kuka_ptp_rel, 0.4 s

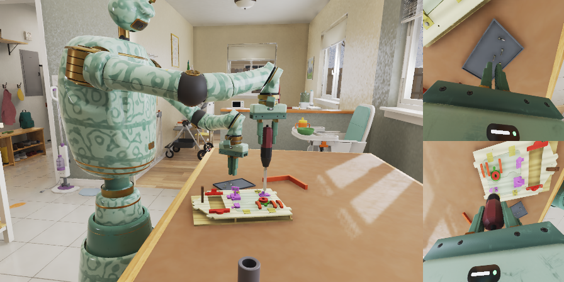R joints 84 8 -70 60 112 -123 -14, 584 -67 225, 1 -1 -100, -96 -26 0, 34. L joints 49 17 -58 89 87 -123 161, 461 87 58, -1 0 -100, -90 44 1, 8. Torso joints 338. Base. Camera 536 -992 410, -15 97 -20, 99 15 0

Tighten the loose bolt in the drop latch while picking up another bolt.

R: GRIP(24.4)
L: PTP_REL {A1 -1.95, A2 -0.63, A3 0.07, A4 -3.33, A5 -4.99, A6 5.23, A7 -5.22}
L: GRIP(9.0)
